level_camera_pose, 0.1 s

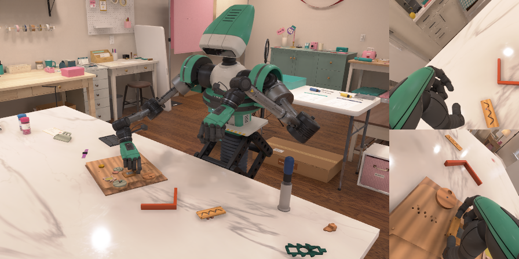R -251 688 1361, 0 100 -1, 50 -1 -87, 23, tips 16 21 107, 17 72 108, 6 45 62, -10 43 56, -22 42 51. L 65 436 1081, 0 100 0, 78 0 62, 14, tips 17 -26 107, 17 -68 108, 6 -43 74, -10 -40 66, -21 -39 60. Base. Camera 713, 1 34 94, 100 -2 0
R437672590500600499550499413023t500500500i500500500m500500500r500500500l500500500 L516609520500600500578500562014t500500500i500500500m500500500r500500500l500500500 B500500500

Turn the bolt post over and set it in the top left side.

R437672590500600499550499413008t501507498i501493498m500500501 Li501500500l500500499
